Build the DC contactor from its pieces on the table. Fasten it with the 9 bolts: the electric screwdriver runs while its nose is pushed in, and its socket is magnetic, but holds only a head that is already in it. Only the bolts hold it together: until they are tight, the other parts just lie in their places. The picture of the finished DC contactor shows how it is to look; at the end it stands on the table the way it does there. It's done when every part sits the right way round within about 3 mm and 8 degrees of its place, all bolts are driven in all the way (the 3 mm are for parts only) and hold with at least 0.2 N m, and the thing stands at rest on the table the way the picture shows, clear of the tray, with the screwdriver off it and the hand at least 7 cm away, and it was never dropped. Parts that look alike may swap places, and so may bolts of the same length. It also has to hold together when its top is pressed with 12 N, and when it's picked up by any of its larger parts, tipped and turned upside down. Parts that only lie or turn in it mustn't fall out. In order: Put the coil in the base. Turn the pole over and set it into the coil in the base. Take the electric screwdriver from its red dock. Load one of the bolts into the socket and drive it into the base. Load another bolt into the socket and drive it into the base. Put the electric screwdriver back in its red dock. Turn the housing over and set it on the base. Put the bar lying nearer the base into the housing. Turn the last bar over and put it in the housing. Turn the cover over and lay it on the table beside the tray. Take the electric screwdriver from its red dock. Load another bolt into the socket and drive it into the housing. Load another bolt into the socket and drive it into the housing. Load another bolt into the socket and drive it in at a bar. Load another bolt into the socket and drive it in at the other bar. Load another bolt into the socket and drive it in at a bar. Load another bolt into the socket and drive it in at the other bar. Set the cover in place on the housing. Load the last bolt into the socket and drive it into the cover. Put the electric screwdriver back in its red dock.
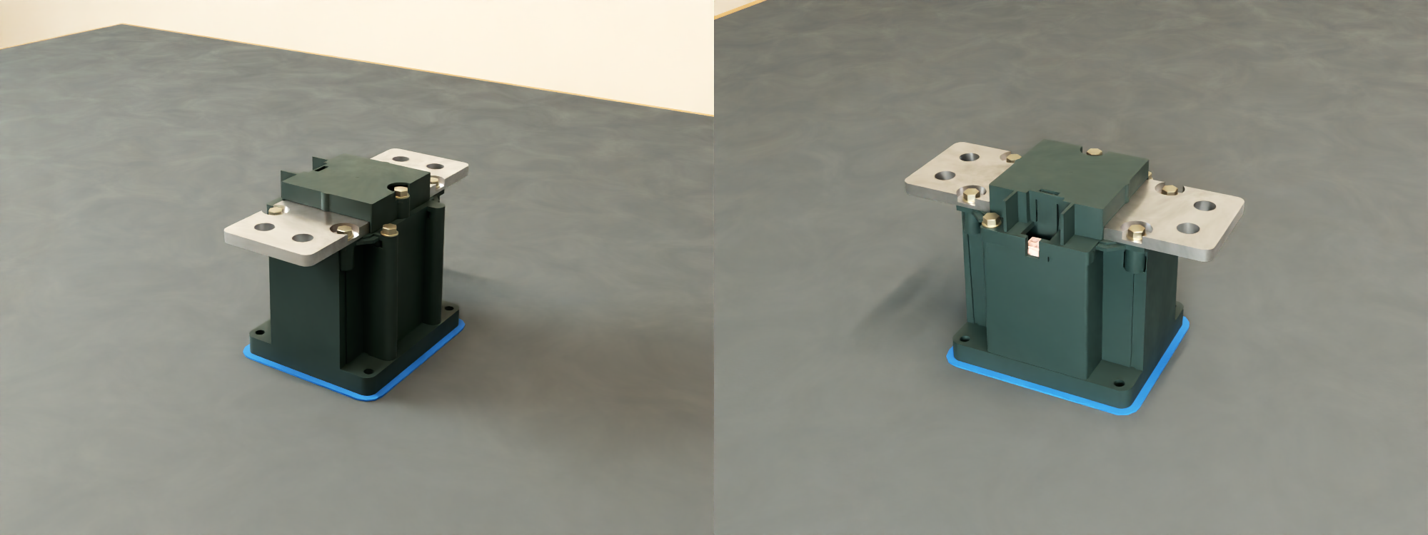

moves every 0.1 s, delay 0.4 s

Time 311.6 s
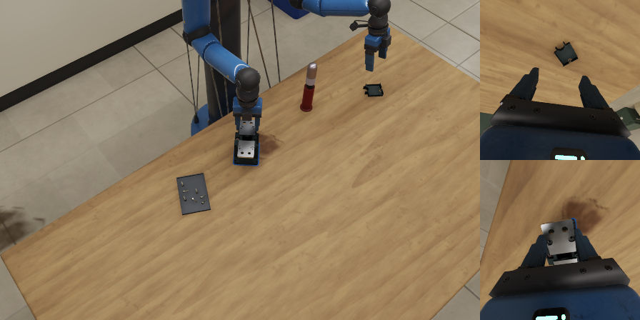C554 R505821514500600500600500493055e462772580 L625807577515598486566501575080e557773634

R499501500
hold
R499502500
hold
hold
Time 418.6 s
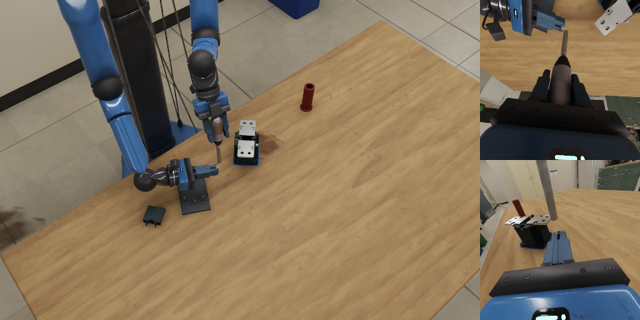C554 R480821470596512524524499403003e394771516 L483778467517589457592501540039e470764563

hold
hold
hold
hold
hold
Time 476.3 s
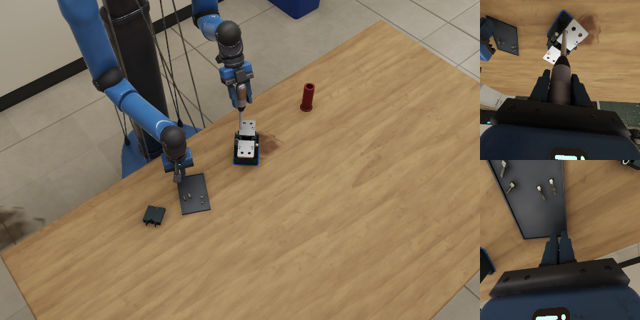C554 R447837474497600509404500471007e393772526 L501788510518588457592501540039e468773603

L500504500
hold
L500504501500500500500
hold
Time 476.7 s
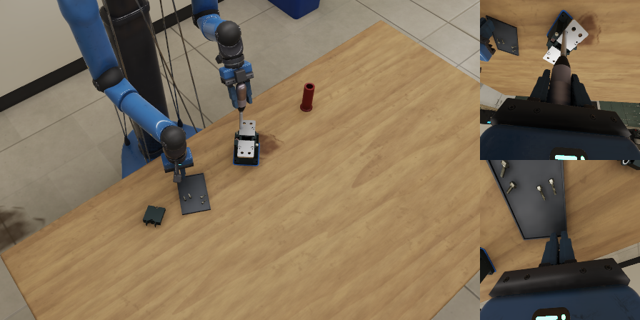C554 R447837474497600509404500471007e393772526 L501788510518588456592501540039e468773603

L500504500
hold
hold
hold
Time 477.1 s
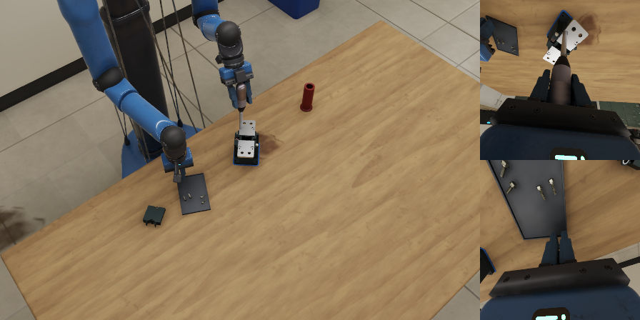C554 R447837474497600509404500471007e393772526 L501789510518588457591501540039e468773604

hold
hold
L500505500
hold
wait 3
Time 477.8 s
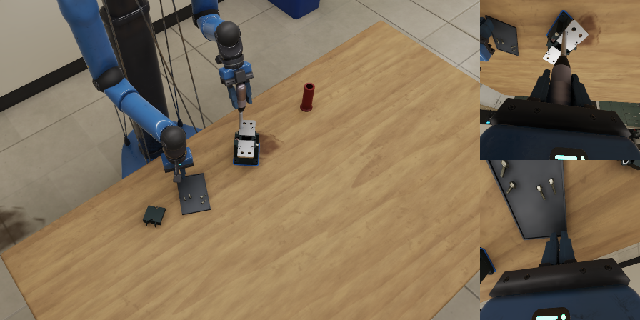C554 R447837474497600509404500471007e393772526 L501789510519588457591501540039e468773603

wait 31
R500498500 L500503500
R500496500 L500502500
R501492497500499500500 L500499500
R504488493499498499500 L500495500
R508487486498496499500 L500489500
R511490479497494499500 L499479500
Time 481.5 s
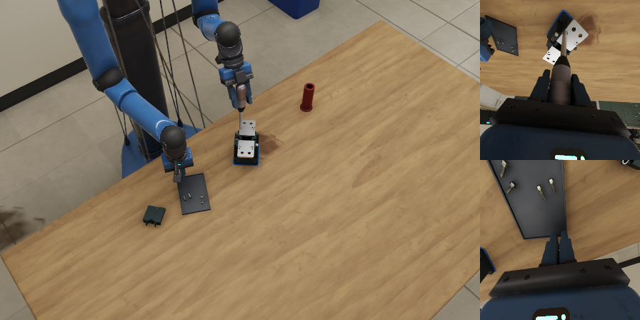C554 R447837474497600509404500471007e393772526 L501789510519588457591501541039e468773603

R511498477497493499500 L497475495
R511506478497493499500 L495477486
R508512484497495499500 L492482473
R504515492 L490489462500501500500
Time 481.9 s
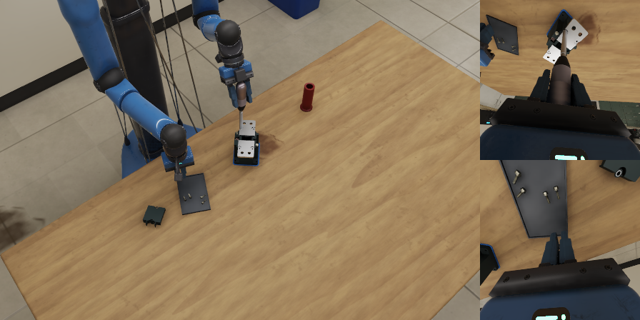C554 R449832471498600507405500468007e394772524 L501786510518588457591501540039e469773602

R501513498499499500500 L489494457
R500509500 L488496455499501500500
R500504500 L487496456
L488495459500499500500
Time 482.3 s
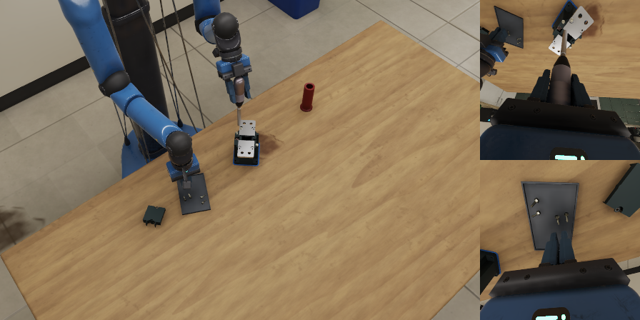C554 R454834462499600502409500459007e400771518 L499777504518588457591501540039e472772591

L490495469
L494497480
R500500501 L498498491500500500500
L499498498
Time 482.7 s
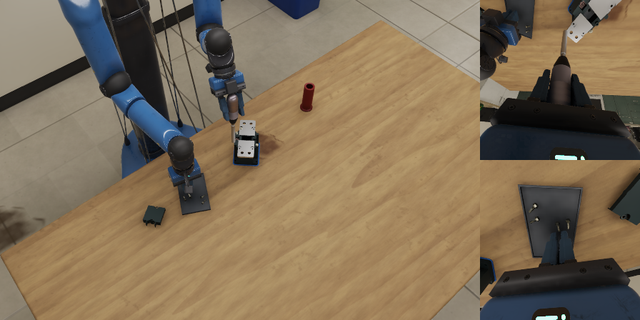C554 R454839461498600502409499458007e400770518 L493775484518588457592501539039e473769574

hold
hold
hold
hold
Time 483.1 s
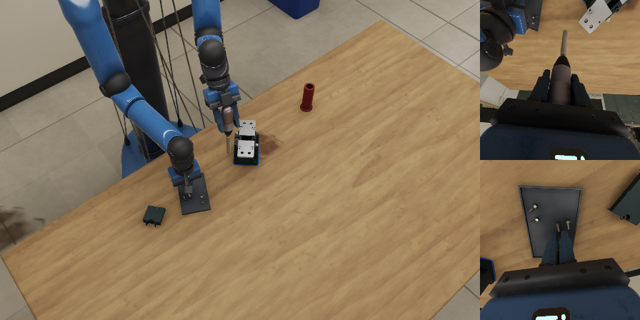C554 R454839461499600502409499458007e400770518 L491774474518589458592500540039e473765565

hold
hold
hold
hold
hold
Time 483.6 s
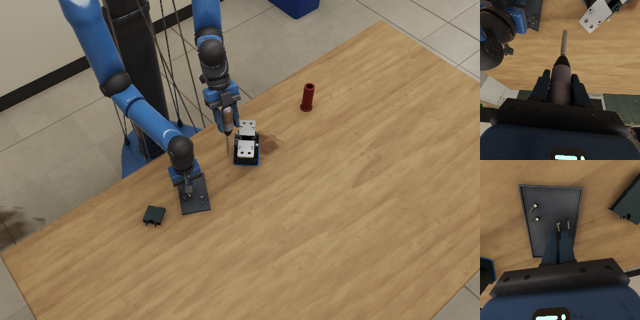C554 R454839461499600502409499458007e400770518 L490774474518589457592500540039e473765565

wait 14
R500500500
R500501499
R501502497500501500500
R501502497500502500500
R501503497
R500504498
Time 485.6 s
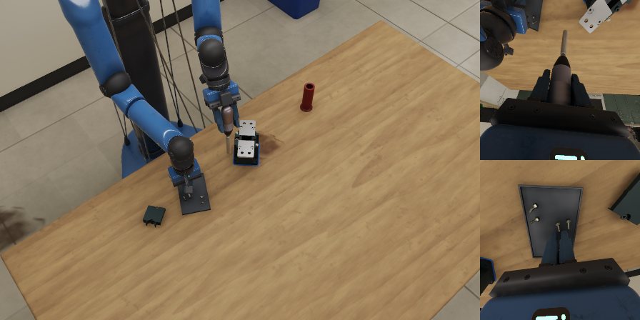C554 R454839461499600502409499458007e400770518 L490774474518589457592500540039e473765565

R500504499
R500504500
R501503500
R501501499
